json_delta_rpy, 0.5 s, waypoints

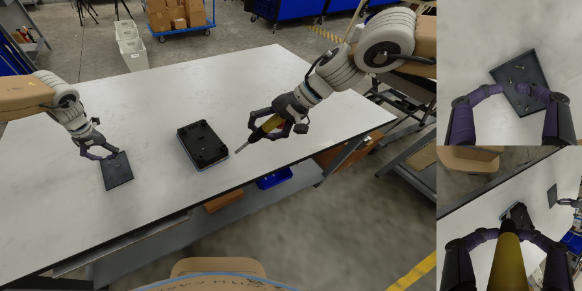R 452 -113 205, 5 53 -85, 6 84 53, 23, tips 0 -22 130, 0 18 130. L 486 422 30, 0 1 -100, 10 -99 -1, 16, tips 0 17 130, 0 -16 130. Base. Head 0 50. Camera 103 1 575, 64 0 -77, 0 -100 0

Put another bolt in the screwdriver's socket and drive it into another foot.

{"right": {"position": {"x": -24.8, "y": 66.0, "z": -19.8}, "rotation": {"roll": 32.0, "pitch": -2.1, "yaw": -9.7}, "grip": 0.07, "thumb": {"thumb_x": 0.0, "thumb_y": 19.1, "thumb_z": -12.0}, "index": {"index_x": 0.0, "index_y": -28.9, "index_z": -20.1}}, "left": {"position": {"x": 0.1, "y": 0.5, "z": -4.7}, "rotation": {"roll": 0.0, "pitch": -0.2, "yaw": 0.0}, "thumb": {"thumb_x": 0.0, "thumb_y": 0.1, "thumb_z": 0.0}, "index": {"index_x": 0.0, "index_y": -0.4, "index_z": -0.1}}, "base": {"forward": 0.0, "left": -0.1, "turn_left": 0.0}}
